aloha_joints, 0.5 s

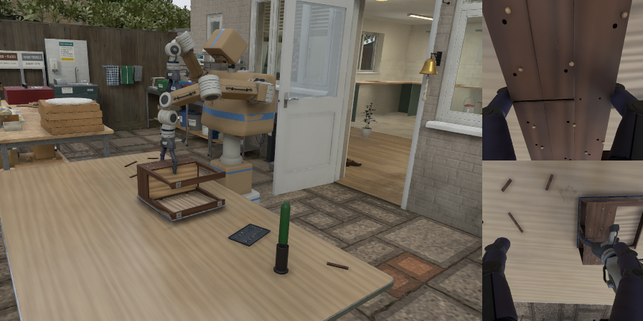R joints 141 -15 -108 67 -84 57 76, 346 -11 434, 0 0 -100, 0 100 0, 126, tips 0 -74 146, 0 74 147. L joints 99 5 -118 73 -66 16 73, 447 131 145, 0 -1 -100, -6 100 -1, 93, tips 0 54 148, 0 -56 148. Torso joints 537. Base. Camera 1138 1615 654, -57 -77 -28, -81 59 4
[1.729, 0.080, -2.052, 1.271, -1.151, 0.272, 1.270, 0.74, 0.000, 0.054, 0.148, 0.000, -0.056, 0.148, 2.469, -0.254, -1.890, 1.166, -1.466, 0.993, 1.326, 1.00, 0.000, -0.074, 0.146, 0.000, 0.074, 0.147, 0.537, 0.000, 0.000, 0.000]

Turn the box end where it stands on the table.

[1.770, 0.130, -2.071, 1.438, -1.137, 0.231, 1.108, 0.62, 0.000, 0.037, 0.148, 0.000, -0.020, 0.146, 2.468, -0.253, -1.889, 1.168, -1.466, 0.991, 1.328, 1.00, 0.000, -0.074, 0.146, 0.000, 0.074, 0.147, 0.537, 0.000, 0.000, 0.000]
